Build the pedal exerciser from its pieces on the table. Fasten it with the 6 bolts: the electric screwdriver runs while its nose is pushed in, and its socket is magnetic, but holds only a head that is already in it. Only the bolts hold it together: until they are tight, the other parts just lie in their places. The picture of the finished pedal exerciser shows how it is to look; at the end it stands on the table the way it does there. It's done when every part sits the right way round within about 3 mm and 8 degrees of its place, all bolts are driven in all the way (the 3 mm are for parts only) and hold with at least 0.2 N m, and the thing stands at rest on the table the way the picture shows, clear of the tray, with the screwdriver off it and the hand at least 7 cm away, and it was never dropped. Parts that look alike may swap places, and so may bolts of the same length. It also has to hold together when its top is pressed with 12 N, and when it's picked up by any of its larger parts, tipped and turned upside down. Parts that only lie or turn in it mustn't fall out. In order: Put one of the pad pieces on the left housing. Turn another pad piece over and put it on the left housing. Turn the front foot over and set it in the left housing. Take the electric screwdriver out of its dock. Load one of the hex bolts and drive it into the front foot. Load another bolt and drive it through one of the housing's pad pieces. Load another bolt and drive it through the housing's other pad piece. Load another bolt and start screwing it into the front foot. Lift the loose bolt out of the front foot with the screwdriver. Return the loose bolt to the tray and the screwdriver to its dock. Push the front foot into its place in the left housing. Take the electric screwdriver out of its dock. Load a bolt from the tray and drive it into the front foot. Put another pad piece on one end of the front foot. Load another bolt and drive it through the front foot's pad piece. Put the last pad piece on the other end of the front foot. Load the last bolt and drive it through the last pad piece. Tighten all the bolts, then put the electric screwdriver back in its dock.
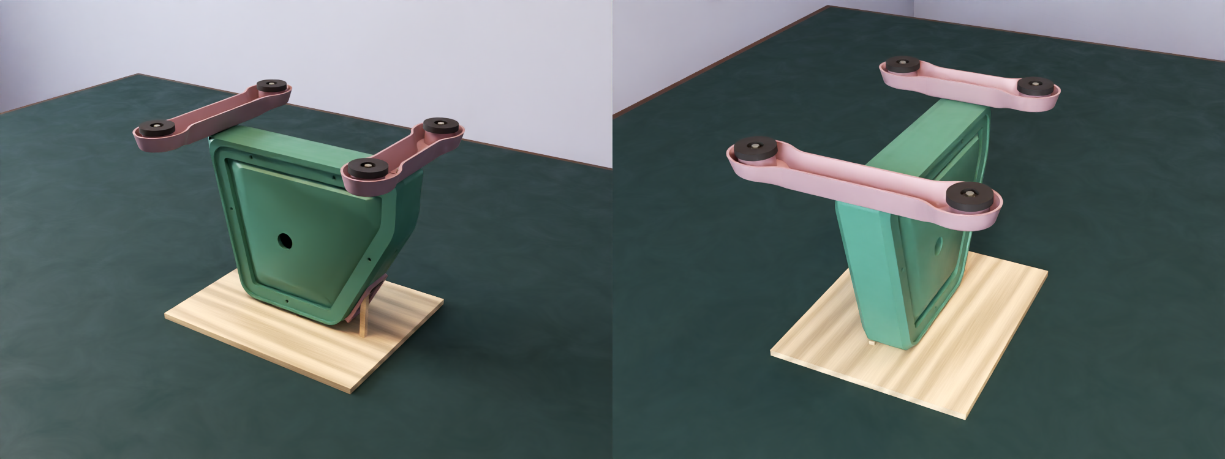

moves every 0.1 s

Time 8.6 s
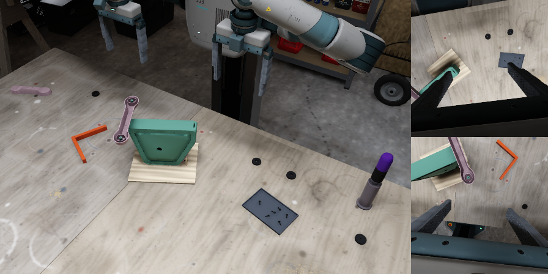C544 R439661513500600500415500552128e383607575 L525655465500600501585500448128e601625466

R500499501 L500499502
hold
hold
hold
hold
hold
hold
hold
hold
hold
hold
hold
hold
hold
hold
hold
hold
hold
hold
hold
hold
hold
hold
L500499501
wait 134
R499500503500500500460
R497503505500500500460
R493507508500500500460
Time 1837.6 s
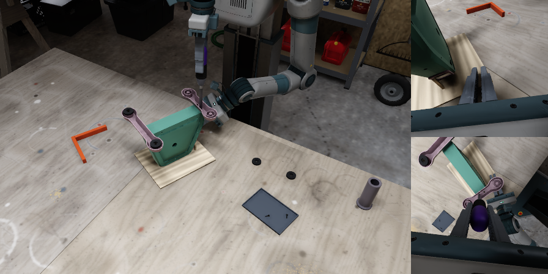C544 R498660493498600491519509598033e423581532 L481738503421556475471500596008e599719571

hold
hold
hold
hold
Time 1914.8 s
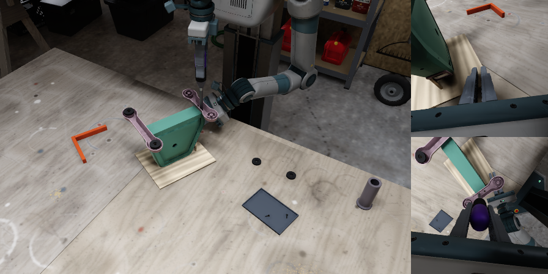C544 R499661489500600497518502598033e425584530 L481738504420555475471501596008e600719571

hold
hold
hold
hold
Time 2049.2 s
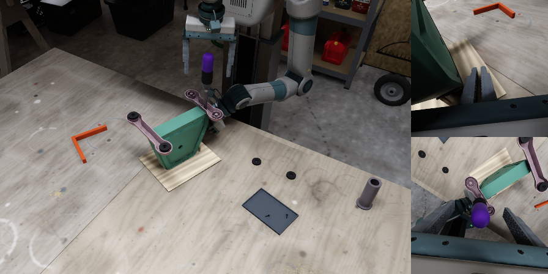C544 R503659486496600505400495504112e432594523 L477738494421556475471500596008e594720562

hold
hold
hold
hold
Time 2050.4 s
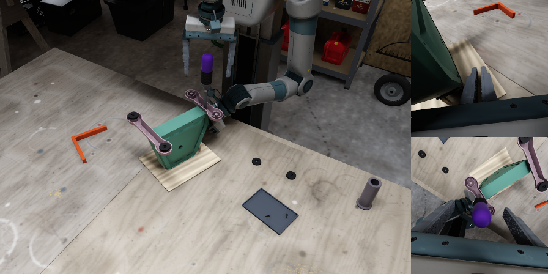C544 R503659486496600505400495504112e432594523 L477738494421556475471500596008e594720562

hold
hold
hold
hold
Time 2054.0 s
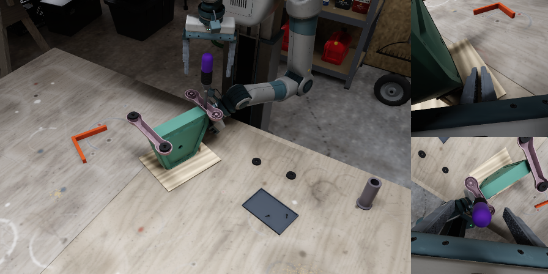C544 R503659486496600505400495504112e432594523 L477738494421556475471500596008e594720562

hold
hold
hold
hold
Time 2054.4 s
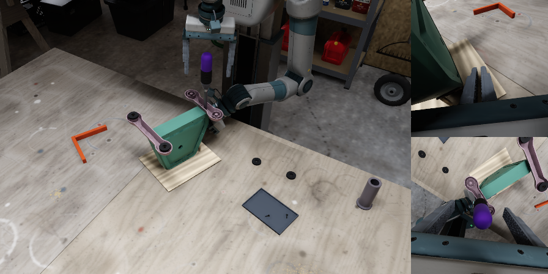C544 R503659486496600505400495504112e432594523 L477738494421556475471500596008e594720562

hold
hold
hold
hold
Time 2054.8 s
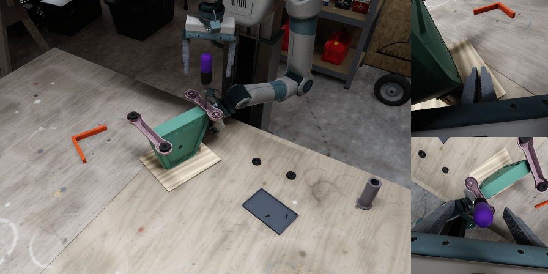C544 R503659486496600505400495504112e432594523 L477738494421556475471500596008e594720562

hold
hold
hold
hold
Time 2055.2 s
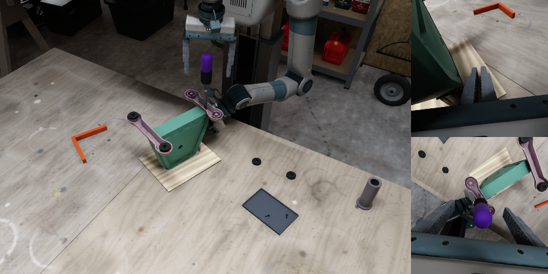C544 R503659486496600505400495504112e432594523 L477738494421556475471500596008e594720562

hold
hold
hold
hold
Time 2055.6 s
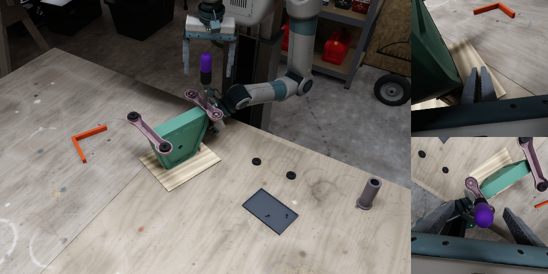C544 R503659486496600505400495504112e432594523 L477738494421556475471500596008e594720562

hold
hold
hold
hold
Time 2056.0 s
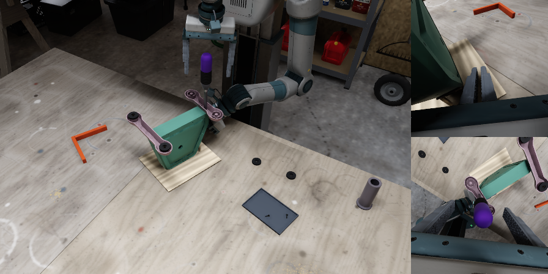C544 R503659486496600505400495504112e432594523 L477738494421556475471500596008e594720562

hold
hold
hold
hold
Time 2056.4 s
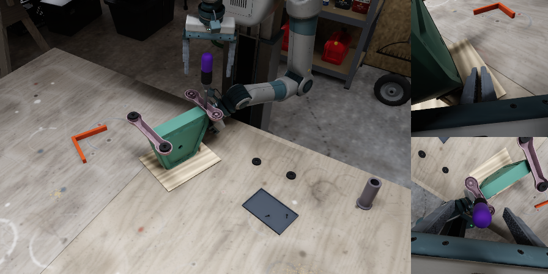C544 R503659486496600505400495504112e432594523 L477738494421556475471501596008e594720562

hold
hold
hold
hold
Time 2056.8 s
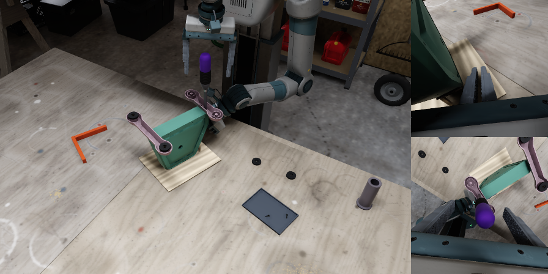C544 R503659486496600505400495504112e432594523 L477738494421556475471500596008e594720562

hold
hold
hold
hold
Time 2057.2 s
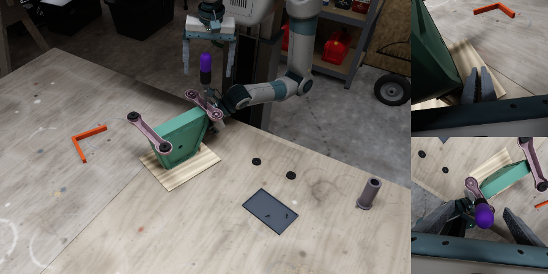C544 R503659486496600505400495504112e432594523 L477738494421556475471500596008e594720562

hold
hold
hold
hold
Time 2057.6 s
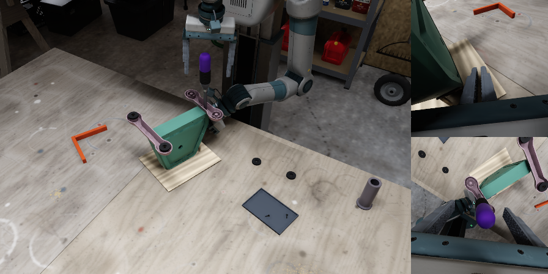C544 R503659486496600505400495504112e432594523 L477738494421556475471500596008e594720562

hold
hold
hold
hold
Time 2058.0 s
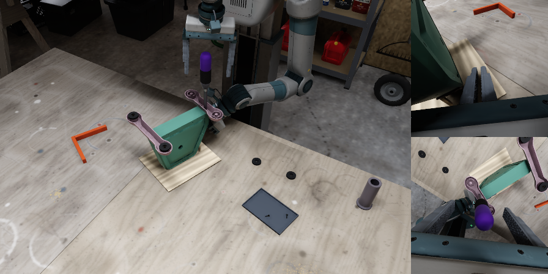C544 R503659486496600505400495504112e432594523 L477738494421556475471500596008e594720562

hold
R499500500500501500500e500497501
R499500500500505500500
R499500500500510500500
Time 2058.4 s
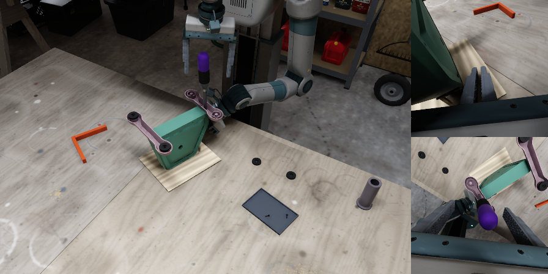C544 R503659486496600505400495507112e432594523 L477738494421556475471501596008e594720562

R498500499500520500500
R498501499500529501500
R498501498500538502500
R499501498499544502500
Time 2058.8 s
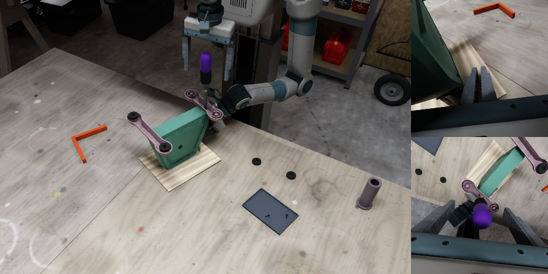C544 R503660486496600506407494537112e432593524 L477738494421556475471501596008e594720562

R499500498499548502500e501488502
R499500499499549502500
R498500499500546503500
R498501499500540502500
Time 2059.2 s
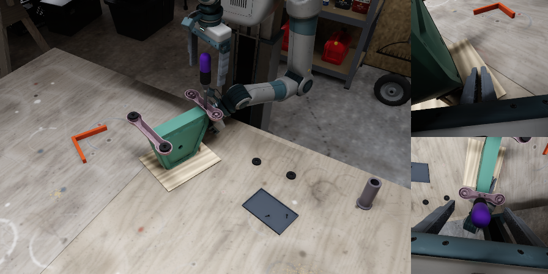C544 R503660486497600507433493574112e432589524 L477738494421556475471501596008e594720562

R498501500500531502500
R498500500500522501500
R499500500
R500500500500506500500
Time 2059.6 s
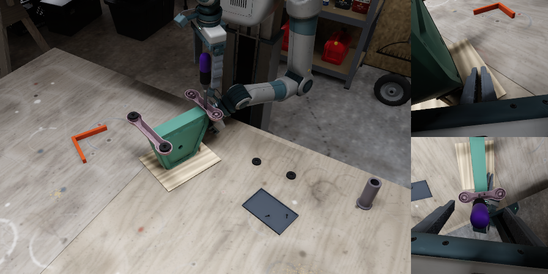C544 R503660486497600508458492591112e432588525 L477738494421556475471500596008e594720562

hold
hold
R499500500
hold
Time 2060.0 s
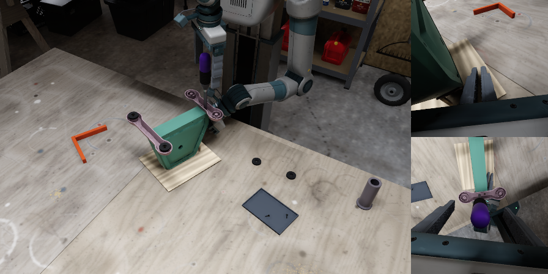C544 R503660486497600508459492591112e432588525 L477738494421556475471500596008e594720562

hold
hold
R499500500500504500500
R499499500500509501500
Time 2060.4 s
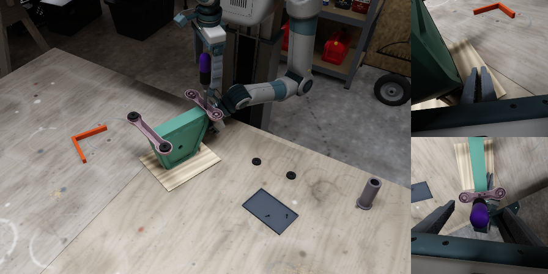C544 R503660486498600508461492592112e432588525 L477738494421556475471500596008e594720562

R499500499499519501500
R499500499499527502500
R499500500499536503500e503488503
R499500500499542504500
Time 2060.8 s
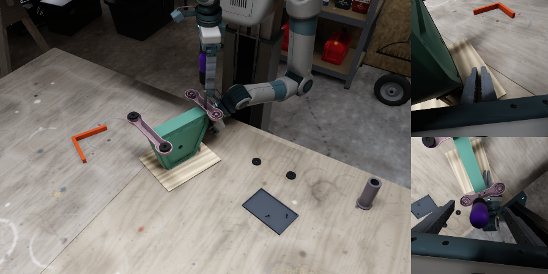C544 R502660486497600508489492599112e432586525 L477738494421556475471501596008e594720562

R500500500499546504500
R500500501499547503500
R500500501499544503500
R500500500499539503500
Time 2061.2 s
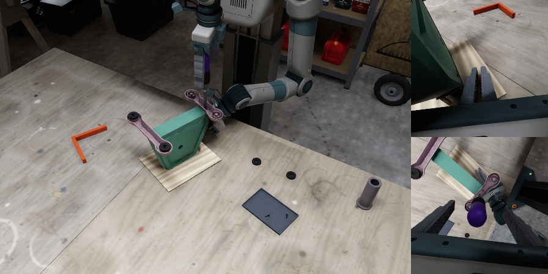C544 R503660486497600508533494594112e434581526 L477738494421556475471500596008e594721562

R500500500499530502500
R500500499499521501500
R500500500500512501500
R499500500
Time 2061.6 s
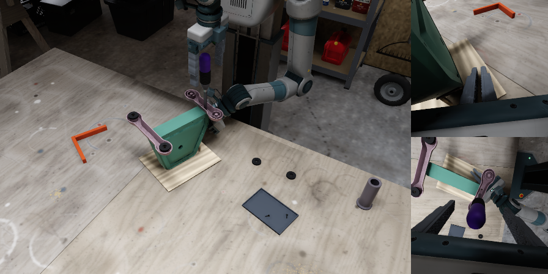C544 R503660486497600508559495581112e434579527 L477738494421556475471501596008e594721562

hold
R499500500500500500500
hold
hold
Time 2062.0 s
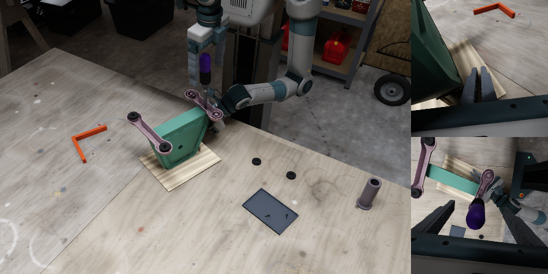C544 R503660486497600508559495580112e435579526 L477738494421556475471500596008e594721562

hold
hold
hold
hold
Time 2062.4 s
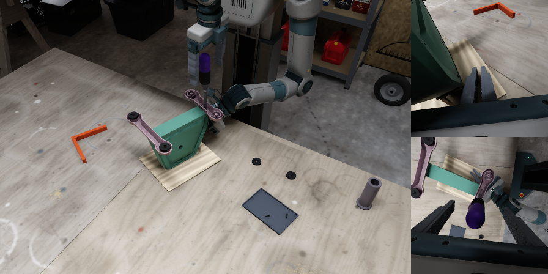C544 R503660486497600508559495581112e435579526 L477738494421556475471501596008e594721562

hold
hold
hold
hold
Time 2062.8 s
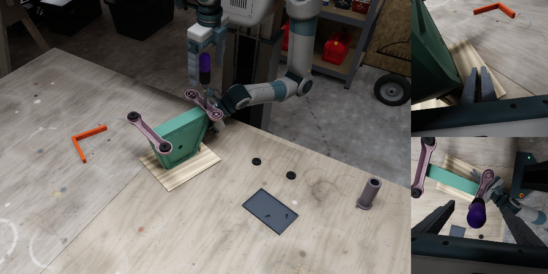C544 R503660486497600508559495581112e435579526 L477738494421556475471501596008e594721562

hold
hold
hold
hold
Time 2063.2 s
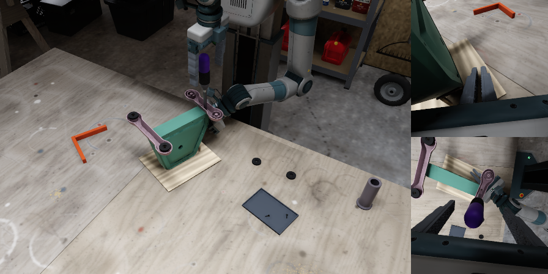C544 R503660486497600508559495581112e435579526 L477738494421556475471501596008e594721562

hold
hold
hold
hold
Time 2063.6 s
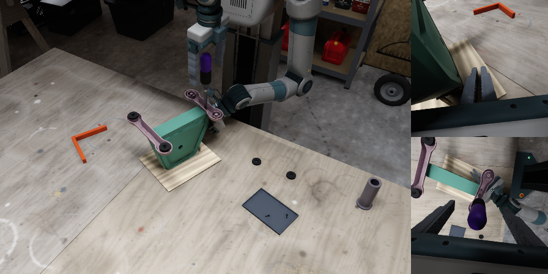C544 R503660486497600508559495581112e435579526 L477738494421556475471501596008e594721562

hold
hold
hold
hold
